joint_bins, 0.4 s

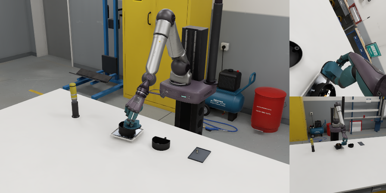R joints 4 28 11 115 -124 11 100, 569 28 124, 14 -27 -95, 95 31 5, 31, tips 15 22 124, 23 69 125, 6 69 125, -10 43 56, -22 42 51. Torso joints 635. Base. Camera 1727 956 880, -74 -55 -38, -60 80 1

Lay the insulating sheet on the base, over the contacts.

139 123 123 143 117 136 139 44 129 128 127 128 128 128 128 128 128 128 128 128 128 128 128 128 128 128 128
